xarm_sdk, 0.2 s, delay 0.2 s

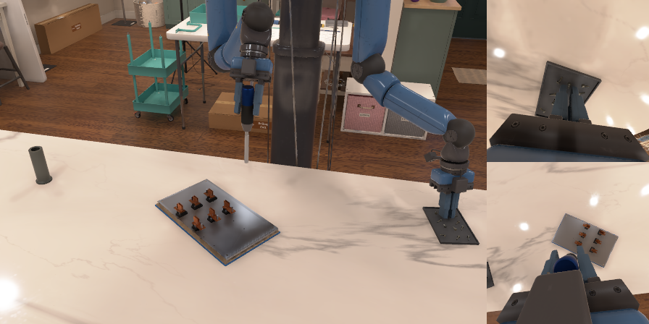R 423 -56 307, 50 0 -87, 0 -100 0, 36. L 330 481 20, 18 8 -98, -35 94 1, 9. Camera 1369 166 747, -83 -20 -52, -24 97 0
right.set_servo_cartesian([422.8, -55.9, 307.5, 179.7, -29.9, 0.3])
right.set_gripper_position(321)
left.set_servo_cartesian([329.8, 480.8, 19.9, 179.7, 11.5, -159.5])
left.set_gripper_position(81)

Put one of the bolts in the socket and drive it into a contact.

right.set_servo_cartesian([422.5, -55.8, 308.2, 179.7, -29.9, 0.3])
right.set_gripper_position(4)
left.set_servo_cartesian([329.8, 480.6, 15.3, 179.7, 11.5, -159.5])
left.set_gripper_position(86)
